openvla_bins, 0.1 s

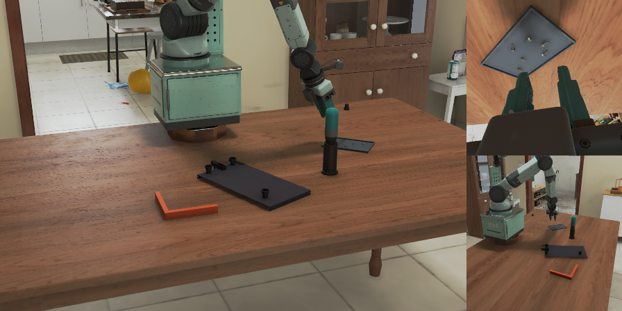R 296 -129 1994, 40 76 51, -48 -30 83, 30. Camera 685, -1 -94 -35

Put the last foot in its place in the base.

138 122 143 129 129 126 83
